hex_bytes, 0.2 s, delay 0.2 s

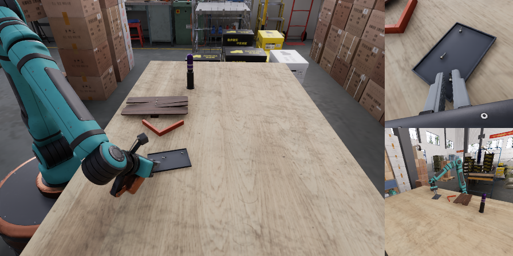R -135 543 560, 39 64 66, 86 -1 -51, 12. Base. Camera 572, -1 58 82, 100 1 0

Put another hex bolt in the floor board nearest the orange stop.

7EA802827800800800E3F800800800
